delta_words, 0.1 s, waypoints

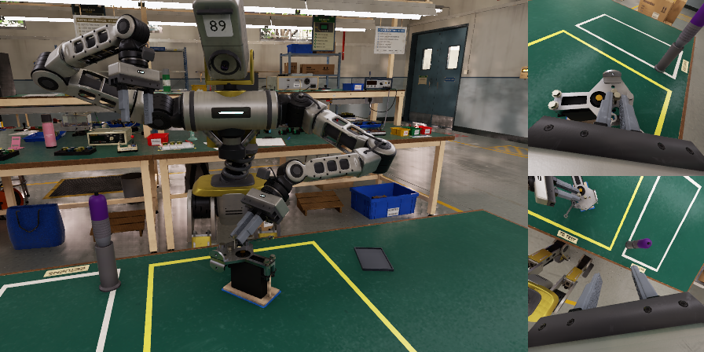R -308 96 838, 3 97 -24, -58 -18 -79, 52. L -60 356 730, -62 57 -54, -65 2 76, 14. Base. Camera 1234, 0 28 96, 100 1 0

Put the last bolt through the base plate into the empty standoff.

R tipaway 0 L down 5 close 5 B500500500
